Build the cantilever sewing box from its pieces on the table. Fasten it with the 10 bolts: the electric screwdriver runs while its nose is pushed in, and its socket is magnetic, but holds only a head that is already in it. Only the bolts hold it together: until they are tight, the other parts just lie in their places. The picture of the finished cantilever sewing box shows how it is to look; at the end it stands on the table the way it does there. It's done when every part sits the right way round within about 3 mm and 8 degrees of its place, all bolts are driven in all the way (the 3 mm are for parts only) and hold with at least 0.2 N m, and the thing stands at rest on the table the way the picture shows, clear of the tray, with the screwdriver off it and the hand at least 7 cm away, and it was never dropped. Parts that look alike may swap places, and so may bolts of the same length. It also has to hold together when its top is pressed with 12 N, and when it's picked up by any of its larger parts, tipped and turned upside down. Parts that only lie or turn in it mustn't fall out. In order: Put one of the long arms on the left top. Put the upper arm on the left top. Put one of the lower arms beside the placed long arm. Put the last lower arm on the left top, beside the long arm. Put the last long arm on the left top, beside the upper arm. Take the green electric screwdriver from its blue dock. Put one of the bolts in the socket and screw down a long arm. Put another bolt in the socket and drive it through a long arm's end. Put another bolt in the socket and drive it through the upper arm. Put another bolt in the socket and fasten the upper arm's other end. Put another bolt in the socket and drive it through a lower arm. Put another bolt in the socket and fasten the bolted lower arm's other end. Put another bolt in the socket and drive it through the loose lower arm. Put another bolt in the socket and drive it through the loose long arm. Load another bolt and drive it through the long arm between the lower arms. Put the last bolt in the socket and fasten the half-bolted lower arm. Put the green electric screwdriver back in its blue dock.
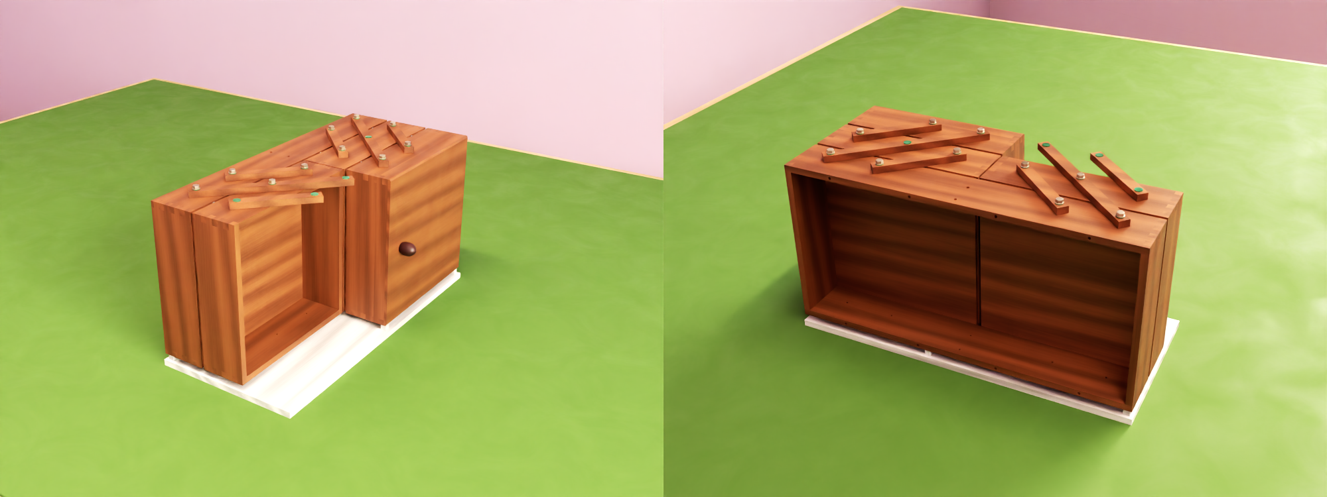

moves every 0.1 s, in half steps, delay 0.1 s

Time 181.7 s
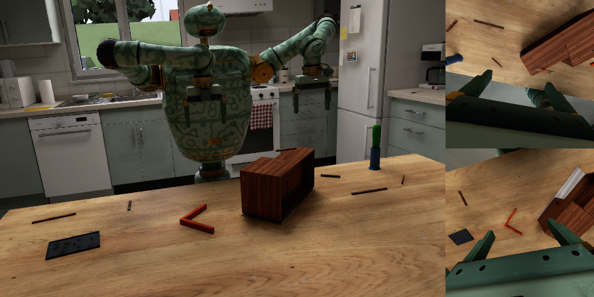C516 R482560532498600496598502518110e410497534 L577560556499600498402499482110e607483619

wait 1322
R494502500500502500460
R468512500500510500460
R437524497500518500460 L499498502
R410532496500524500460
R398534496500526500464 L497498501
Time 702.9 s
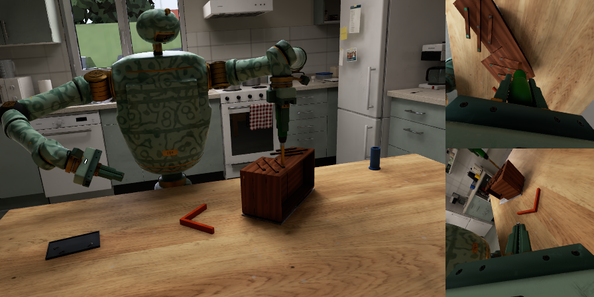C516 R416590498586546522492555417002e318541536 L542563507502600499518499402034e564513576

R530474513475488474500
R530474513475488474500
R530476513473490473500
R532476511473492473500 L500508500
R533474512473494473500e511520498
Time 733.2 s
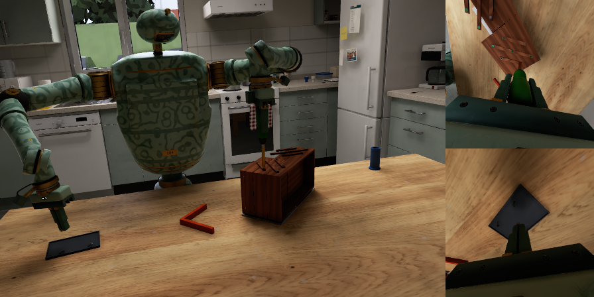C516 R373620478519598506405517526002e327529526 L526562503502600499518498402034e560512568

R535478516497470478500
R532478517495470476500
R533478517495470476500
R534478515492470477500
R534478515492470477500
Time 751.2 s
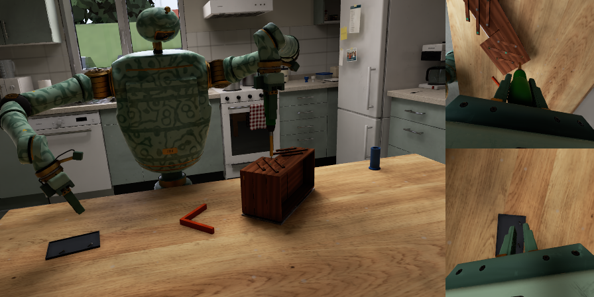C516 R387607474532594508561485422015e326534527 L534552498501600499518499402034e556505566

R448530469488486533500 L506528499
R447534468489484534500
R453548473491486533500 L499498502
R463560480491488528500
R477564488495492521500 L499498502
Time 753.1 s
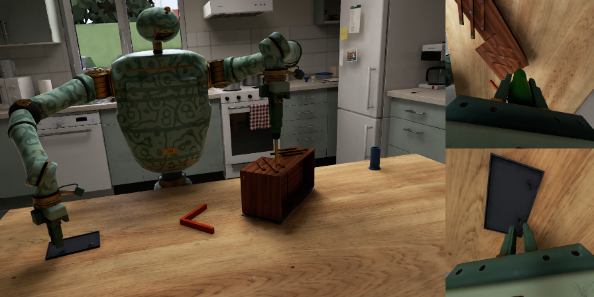C516 R372627465496600499575503434015e338538520 L535557498501600499518499402034e558508567

hold
hold
hold
hold
hold
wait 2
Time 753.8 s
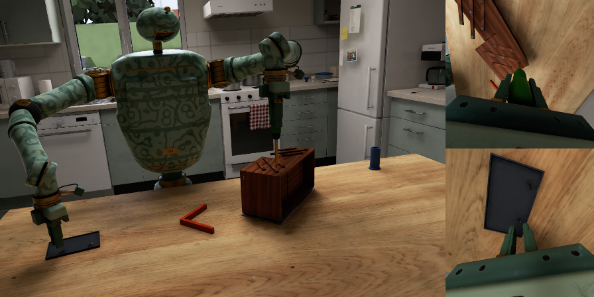C516 R372627465496600499575503434015e338538520 L535557498501600499518499402034e558508567

hold
hold
hold
hold
hold
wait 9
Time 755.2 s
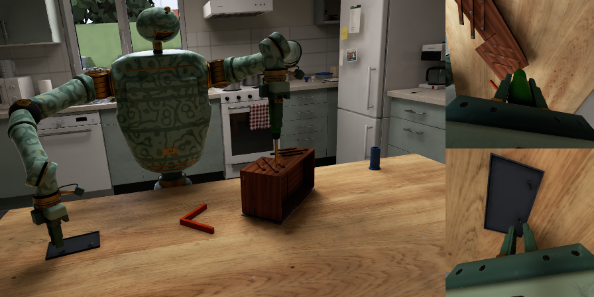C516 R372627465496600499575503434015e338538520 L535557498501600499518499402034e558508567

hold
hold
hold
hold
hold
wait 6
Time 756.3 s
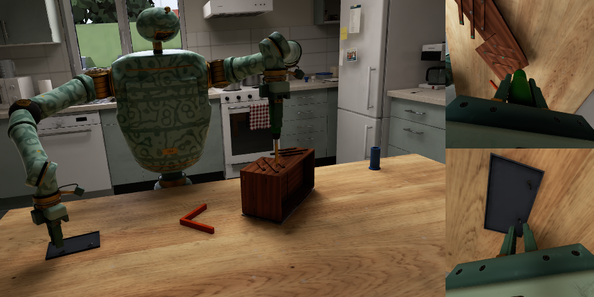C516 R372627465496600499575503434015e338538520 L535557498501600499518499402034e558508567

hold
hold
hold
hold
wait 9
R504502505500500500495 L499498502
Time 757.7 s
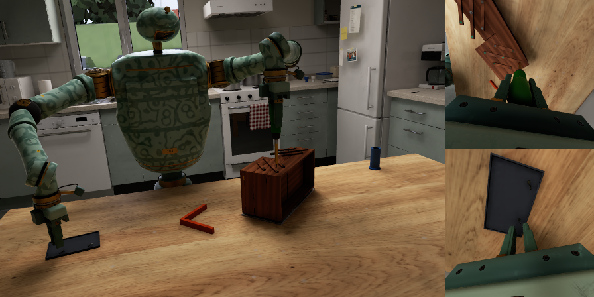C516 R372627465496600499575503434015e338538520 L535557498501600499518499402034e558508567

R512514511500502500500 L497502500
R517522517 L497506498
R515522516500502500500 L498506499
R507518510 L499504502
R502516504 L500502503
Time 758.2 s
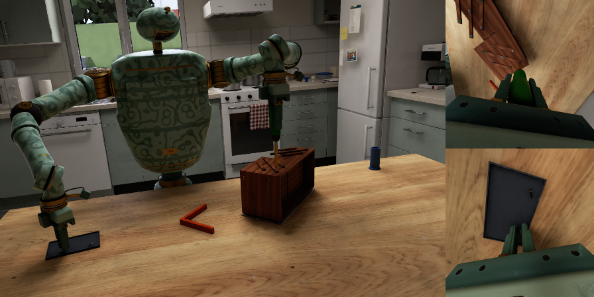C516 R375631468496600499574503433010e338540520 L535559497501600499518499402034e558509566

R500514503
L500498500
hold
R500498500498500499490
L499498502
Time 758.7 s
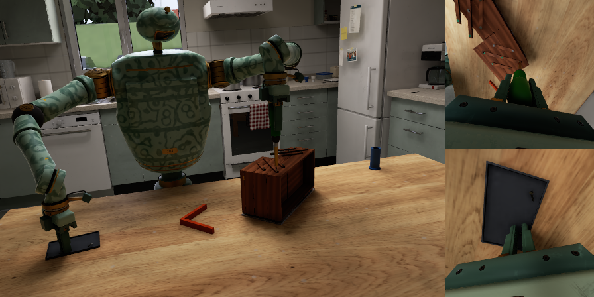C516 R375634468496600499574503433010e339542520 L535559497501600499518499402034e558509566

hold
hold
hold
L502500501
L500502500
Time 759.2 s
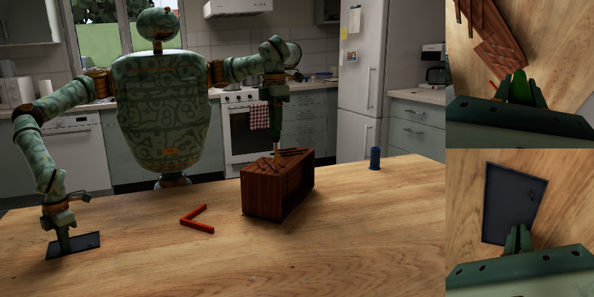C516 R375634468496600499574502433006e339542520 L535560497501600499518499402034e558509566

R496500505
R496500509
R494498511
R494498511
hold
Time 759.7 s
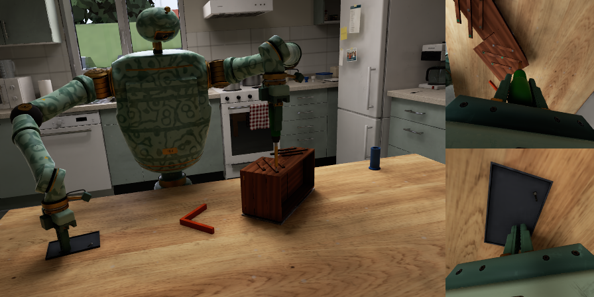C516 R374633469496600499574502433006e338541521 L535560497501600499518499402034e558509566

R498500503500500500515
R500500500500500500505
hold
hold
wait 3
R495498496
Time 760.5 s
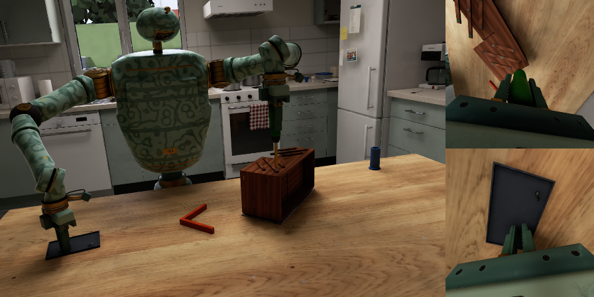C516 R374634470496600499574502433011e337541521 L535560497501600499518499402034e557509566

R490498493
R488498489
R487498488
R490500487
R493502492
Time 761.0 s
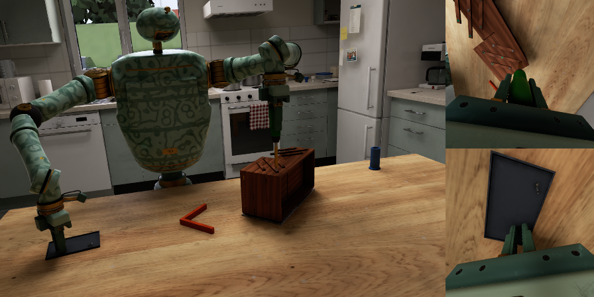C516 R371633468496600499574502433011e337541521 L535560497501600499518499402034e557509566

R496502495
hold
hold
R500500500500500500489
hold
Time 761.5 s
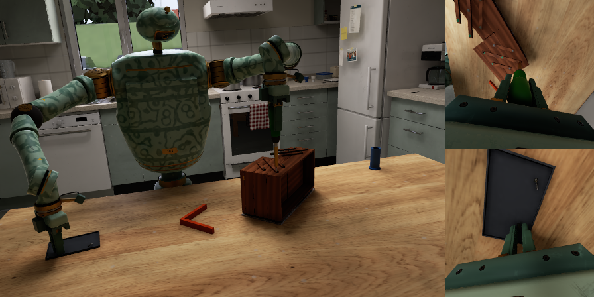C516 R370634466496600499574502433011e338542521 L535560497501600499518499402034e558509566

hold
hold
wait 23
L502498501
L500496503
L500496503
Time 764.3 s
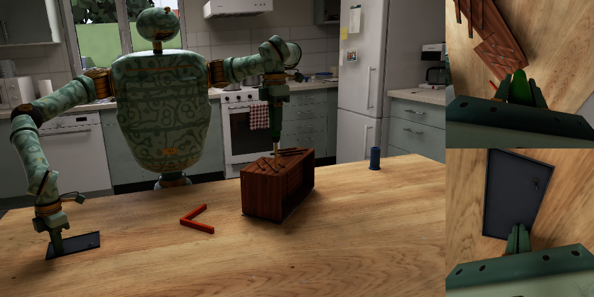C516 R370634466496600499574502433002e338542521 L535560497501600499518499402034e558509566

hold
L500498500
L500500500
L499502502
L499502502
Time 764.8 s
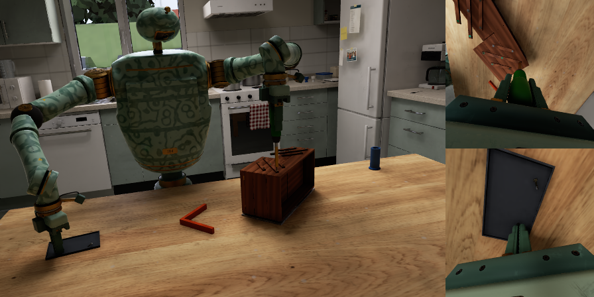C516 R370634466496600499574502433002e338542521 L535560497501600499518499402034e558509566

hold
hold
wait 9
R500490503 L499500502
R500468503501502496500 L499506502
R508446509503506490500 L499510502
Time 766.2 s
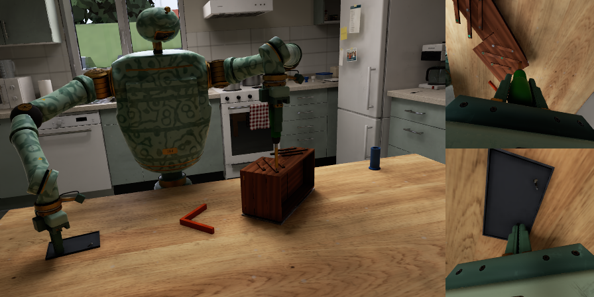C516 R371632467497600499574502433002e338541521 L535561497501600499518499402034e558509566

R525434516505510479500 L499512502
R539438524509512472500 L499512502
R549450529509514467500
R553458532511514466500 L502508501
R555462533512514467500
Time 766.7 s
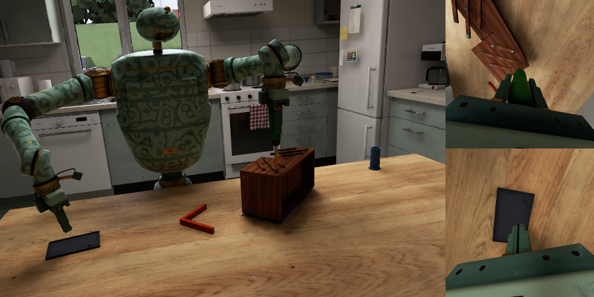C516 R379618472518598503566491425002e330536525 L535562497502600499518498402034e558510566

R556462532512514467500
R556460532513514465500 L499508502
R555460533515512466500
R553462532515512466500
R553462532515512466500
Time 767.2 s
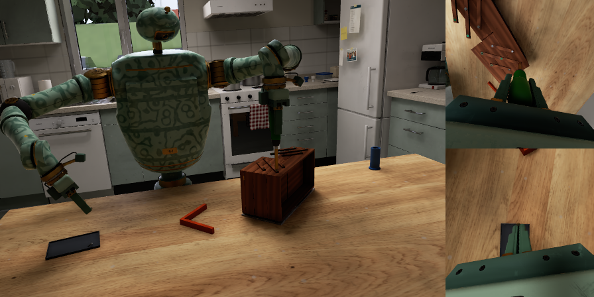C516 R393608480546588511552483417002e324538529 L535562497502600498518498402034e558511566

R552462531517512467500e488506513
R552460531517512467500
R553460529517510467500 L500508500
R552458531517510467500
R549458531518510469500
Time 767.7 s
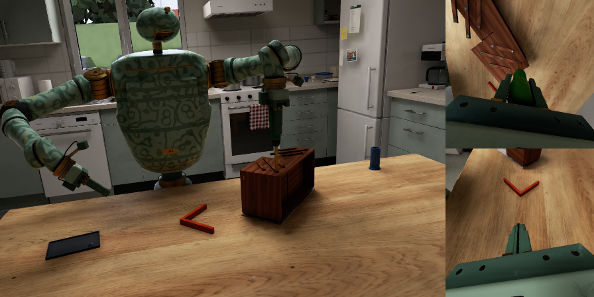C516 R407598488571569516538482409002e322540533 L535563497502600499518498402034e558511566

R548458533518508469500
R548458533518508469500
R546458532519506467500
R545458531521506468500
R545460531521506468500
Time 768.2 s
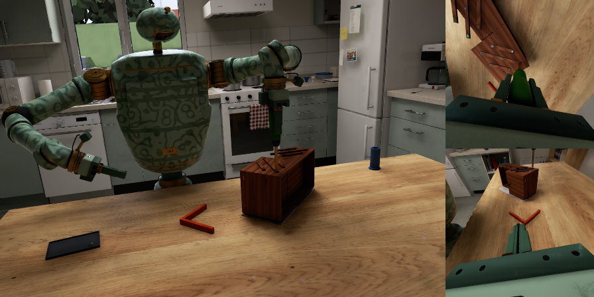C516 R419587497588544520527489404002e320545536 L535563497502600499518498402034e558511566

R546460529521504468500
R553460529520502470500
R566460529517502473500 L502508501
R568464526514502478500e526528489
R559474518510502487500
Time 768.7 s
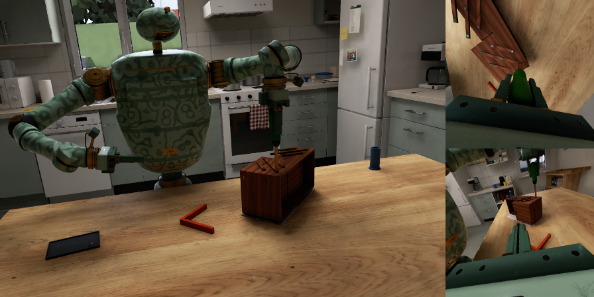C516 R434577505596516522523500403002e323553537 L535563497502600499518498402034e558511566

R542484511505502494500 L499508502
R519494504
hold
hold
L500506500
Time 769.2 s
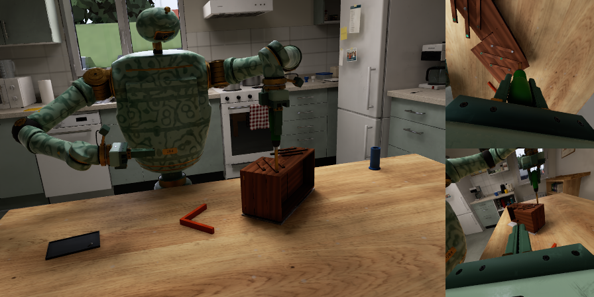C516 R441574506597511522522502402002e327556534 L535563497502600498518498402034e558511566

hold
hold
L500508500
hold
hold
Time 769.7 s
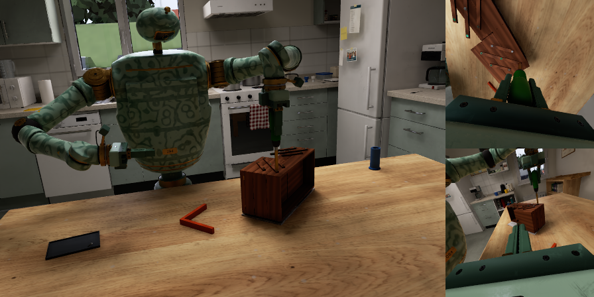C516 R441574506597511522522502402002e327555534 L535563497502600499518499402034e558511566

hold
hold
hold
hold
hold
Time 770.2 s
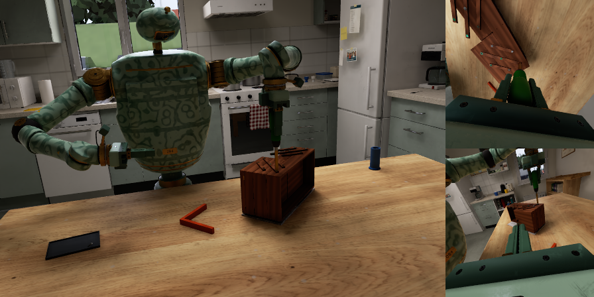C516 R441574506597511522522502402002e327555534 L535563497502600499518499402034e558511566

hold
hold
hold
hold
hold
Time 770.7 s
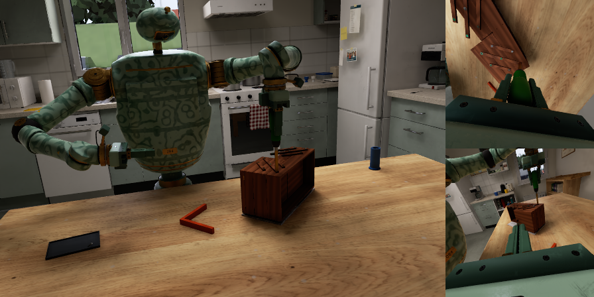C516 R441574506597511522522502402002e327555534 L535563497502600499518499402034e558511566

hold
hold
hold
hold
hold
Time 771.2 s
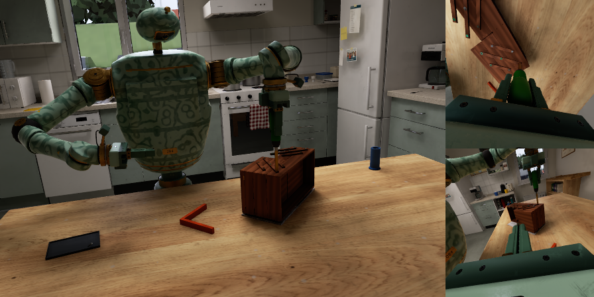C516 R441574506597511522522502402002e327555534 L535563497502600499518499402034e558511566

hold
hold
hold
hold
hold
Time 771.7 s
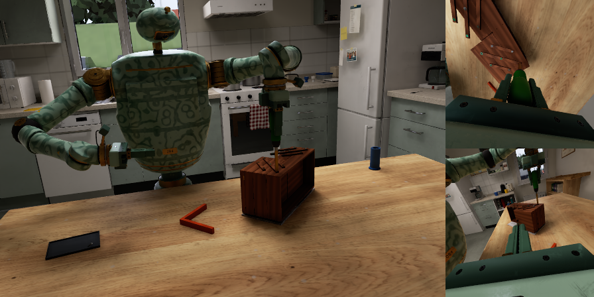C516 R441574506597511522522502402002e327555534 L535563497502600499518499402034e558511566

hold
hold
hold
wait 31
L500504500
L500492500
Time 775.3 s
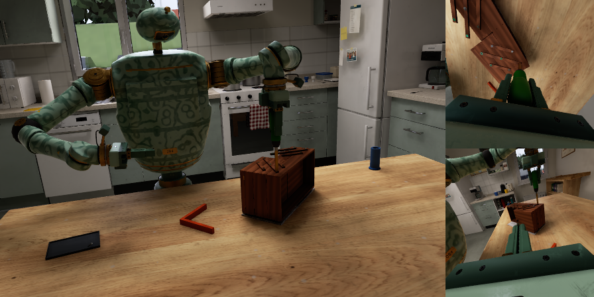C516 R441574506597511522522502402002e327555534 L535563497502600499518499402034e558511566

L499476502
L497458500
L483444503
L449452505
L415466507
